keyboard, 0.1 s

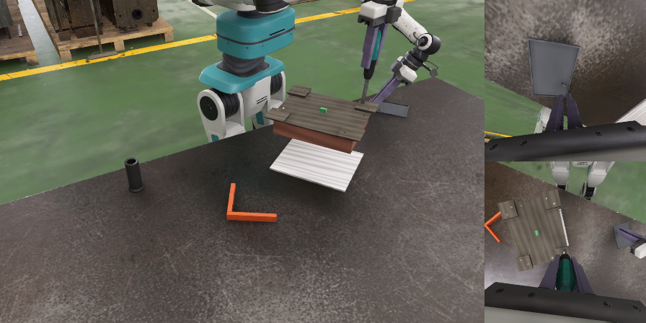R 354 479 1120, -3 100 3, 75 0 66, 27. L 500 758 1410, -50 86 5, -11 -1 -99, 8. Base. Camera 802, 0 59 81, 100 0 0

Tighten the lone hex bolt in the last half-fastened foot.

R> d1 f1 s1 e7 x27
